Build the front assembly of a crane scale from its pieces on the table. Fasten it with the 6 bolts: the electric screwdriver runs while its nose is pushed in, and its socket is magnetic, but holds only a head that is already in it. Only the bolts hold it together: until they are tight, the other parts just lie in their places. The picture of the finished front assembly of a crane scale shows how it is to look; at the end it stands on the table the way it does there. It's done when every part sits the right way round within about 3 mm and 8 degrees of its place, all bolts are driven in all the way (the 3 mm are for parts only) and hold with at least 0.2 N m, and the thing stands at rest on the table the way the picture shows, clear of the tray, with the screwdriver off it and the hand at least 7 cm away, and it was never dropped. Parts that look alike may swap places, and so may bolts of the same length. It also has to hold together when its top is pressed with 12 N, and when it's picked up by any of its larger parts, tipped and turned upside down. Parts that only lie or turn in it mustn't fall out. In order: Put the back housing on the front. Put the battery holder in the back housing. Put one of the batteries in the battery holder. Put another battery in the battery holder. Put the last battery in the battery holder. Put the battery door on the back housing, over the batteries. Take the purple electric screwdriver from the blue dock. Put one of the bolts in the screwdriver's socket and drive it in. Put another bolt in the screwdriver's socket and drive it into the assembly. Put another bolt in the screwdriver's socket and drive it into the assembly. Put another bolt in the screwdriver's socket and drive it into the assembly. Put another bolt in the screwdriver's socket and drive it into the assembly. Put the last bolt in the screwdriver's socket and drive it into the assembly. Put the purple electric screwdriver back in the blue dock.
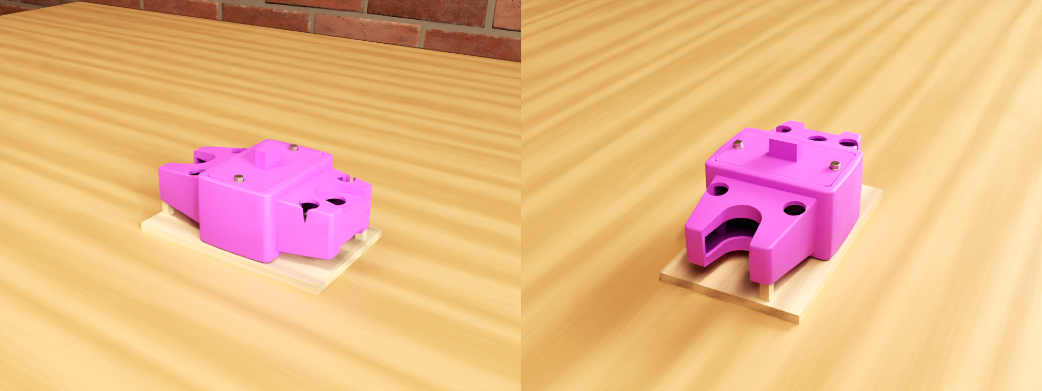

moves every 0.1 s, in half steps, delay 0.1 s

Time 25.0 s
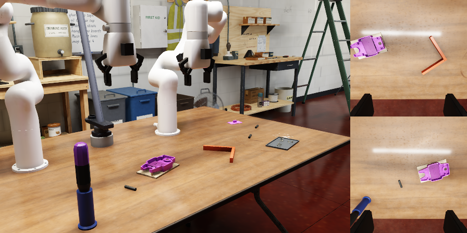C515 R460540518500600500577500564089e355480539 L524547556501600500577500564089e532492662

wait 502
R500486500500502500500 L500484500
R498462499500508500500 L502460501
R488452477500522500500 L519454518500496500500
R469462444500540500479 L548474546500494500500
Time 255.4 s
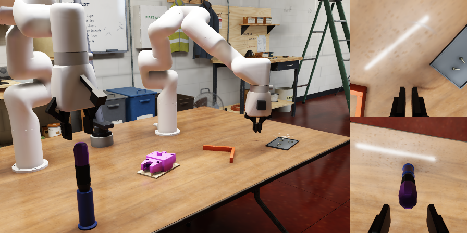C515 R444558443500600500434500425050e382482529 L591600586499600501600501508008e498493606

L601518520500408497500
L597530519500414500500
L585540514500424500500e569570465
L558548512498446499500
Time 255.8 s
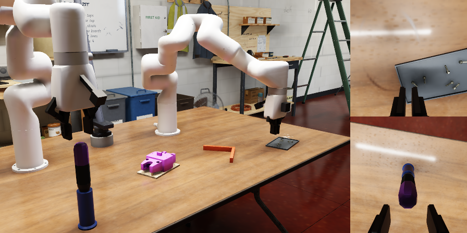C515 R444558443500600500434500425050e381482529 L611604590499600501575500566008e512505595

L527544505498470499500
L508528499
L501512498500498497500
hold
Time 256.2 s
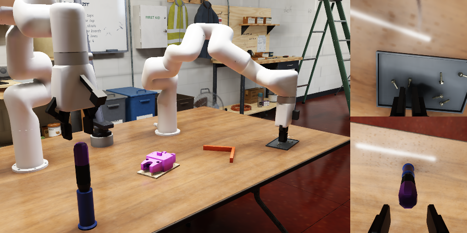C515 R444558443500600500434500425050e382482529 L619613592498600501555500584008e520514591

hold
L498498499500500500500
L500498500
hold
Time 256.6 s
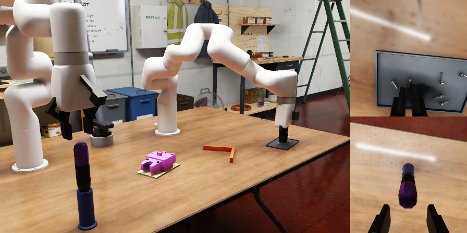C515 R444558443500600500434500425050e382482529 L619613592499600501554500584008e519514591

hold
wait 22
R503512500500498500500
R504534501
R504558501
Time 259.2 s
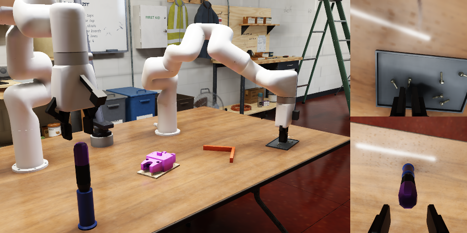C515 R444558443500600500434500425050e382482529 L619613592500600501554500584008e520514591

R505568497
R504568495
R501558498
R498536499e514504502
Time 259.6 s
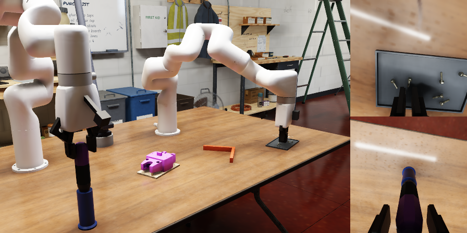C515 R445571443500600500434500425050e385484527 L619613592500600501554500584008e519514591

R498516499
hold
hold
hold
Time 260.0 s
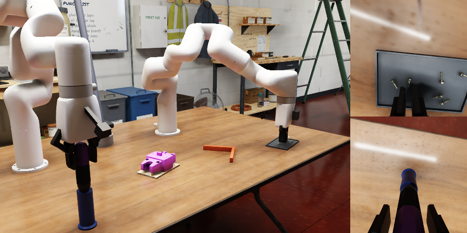C515 R445576442500600500434500425050e387484527 L619613592500600501554500584008e520514591

R502500501500500500460
R502500501500500500460
R500500500500500500460
hold
R500500500500500500460
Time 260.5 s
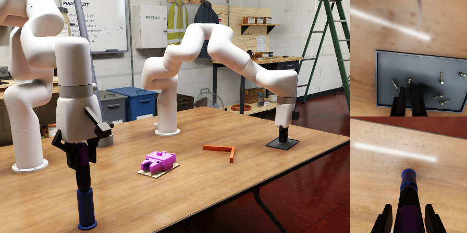C515 R445576442500600500434500425040e387484527 L619613592500600501554500584008e520514591

R500500500500500500464
hold
hold
hold
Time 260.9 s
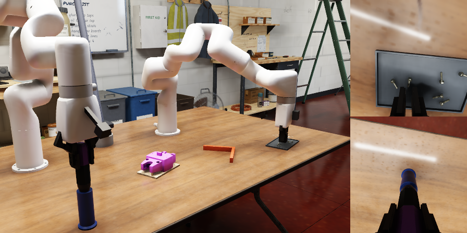C515 R445576442500600500434500425032e387484527 L619613592500600501554500584008e520514591

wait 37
L500506500500502500500
L500514503
L499518504500502500500
L499516502
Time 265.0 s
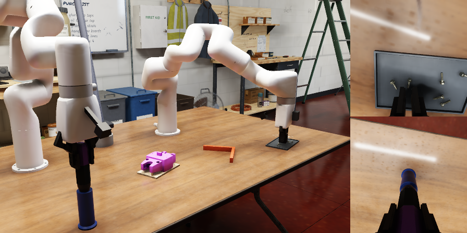C515 R445576442500600500434500425032e387484527 L619614592500600501555500583008e520515591

L500512500
L500512500
hold
L499506502
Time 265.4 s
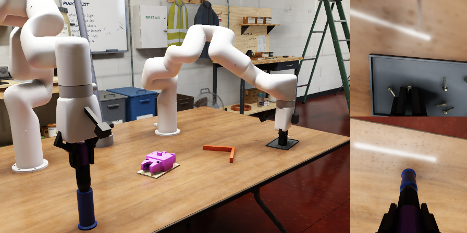C515 R445576442500600500434500425032e387484527 L619617592500600501556500583008e521516590

L499506502500500500495
hold
hold
hold
L499506502502500501500
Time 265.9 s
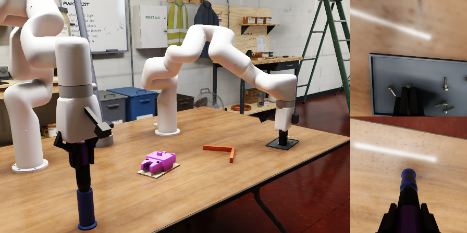C515 R445576442500600500434500425032e387484527 L619617592500600500556500583003e520515591

hold
hold
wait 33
R500490500 L499494502500504503500
R501470498 L497468500499512504500
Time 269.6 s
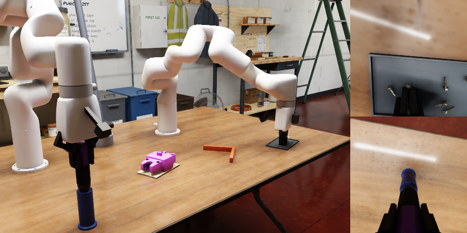C515 R445576442500600500434500425032e387484527 L619617592500600500556500583002e521516590

R500438497 L487440491495530506500
R500406494 L463420476491554511500
R498390496500498500500 L433428464489572517500e467442535
R500386497500494500500 L414446456483582517500
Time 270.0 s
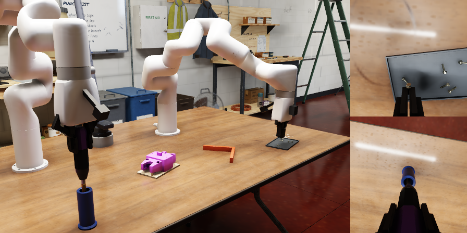C515 R445563442500600500434500425032e385483528 L614605589493600497576507564002e519509595

R505396512500490500500 L407466452480584517500
R516406540500486500500 L405478448476588516500
R525430569500484500500 L411486448473588514500
R534454589499482502500 L417490456468586513500
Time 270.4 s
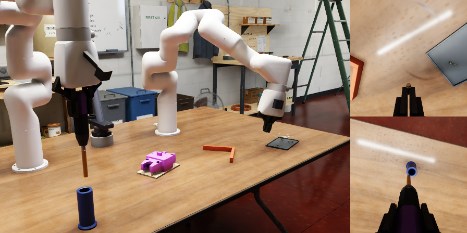C515 R446543447500600500440500420032e381482530 L595598579479597491597522508002e512498603

R536470596500480500500 L420490458466584513500e493476530
R540482602500478500500 L422492460463582510500
R537486602500478500500 L420494461459582508500
R538484600500478500500 L426492463455578506500
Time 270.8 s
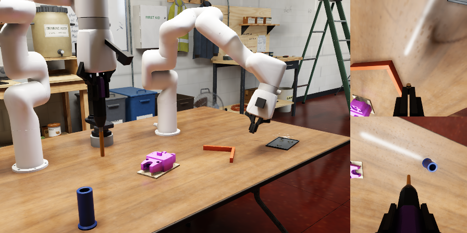C515 R454538467500600500452500412032e373480535 L578596570464592484581523446002e511492610

R537484602500480500500 L426492463454576505500
R540486605502480501500 L426492463449576504500
R540484607500478500500 L425490462446576502500
R538486600500480500500 L429490463445570500500
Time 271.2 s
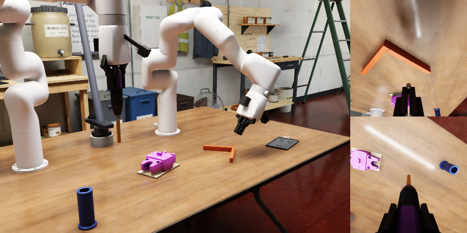C515 R462535488500600500466499406032e369479539 L563594563450584478538499408002e510489615

R535486598501482498500 L429488460440568499500
R534488592502486501500 L430490465438568499500
R527490576500490500500 L433490464436564498500
R520494559500492500500 L432494463434560497500e498502493
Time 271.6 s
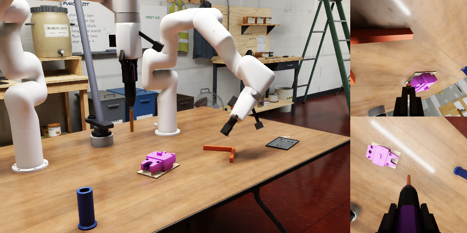C515 R469533507500600499477499403032e368479540 L549592555438573472491459409002e511488618

R512496539 L429494463431558494500
R506498518 L427492462429556494500
L427490462427554493500
R498498499 L427492462426550492500
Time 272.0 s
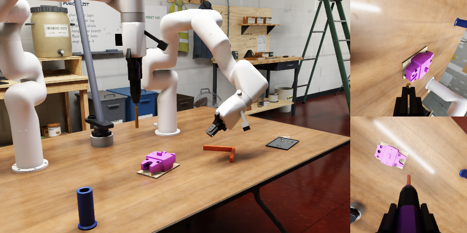C515 R471533514500600499480499402032e369479541 L534591548427560467459424450002e510488617

L424490459421548491500
R500498500500498500500 L426490461421542491500
L423488458420540490500
L421488457418538488500
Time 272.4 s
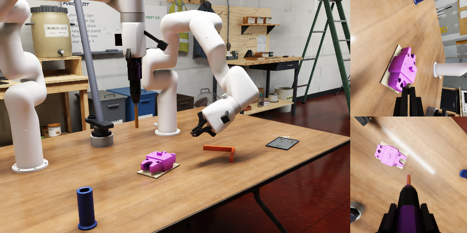C515 R471533514500600500481500402032e368479541 L518589539419546464447416513002e510489616

L421488457417534487500
L414492456415530488500
L408494454415526488500
L404494450414522487500e486514470
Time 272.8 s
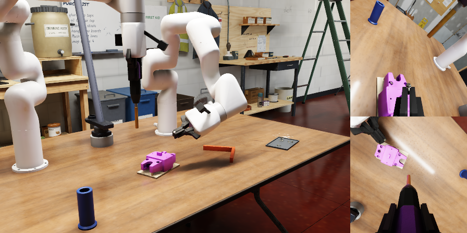C515 R471533514500600500481500402032e369479541 L501587530413530461451446568002e510490613

L399492449419518487500
L401494453431514489500
L412496459450508491500
L432498469474502496500
